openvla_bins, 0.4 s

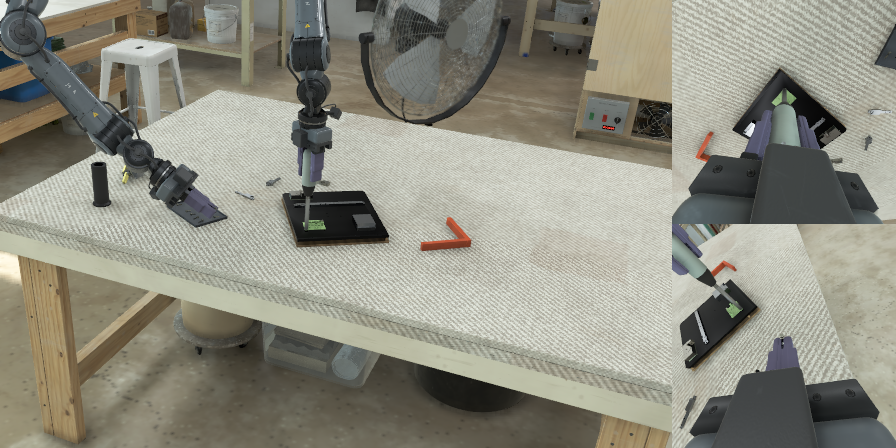R -297 -32 1810, 79 61 11, -35 58 -73, 2. L -63 -123 1843, -6 89 45, -66 -37 65, 35. Base. Camera 1663, 6 -89 -45

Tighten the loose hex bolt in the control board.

137 133 110 97 96 101 0 128 128 128 128 128 128 1 128 128 128
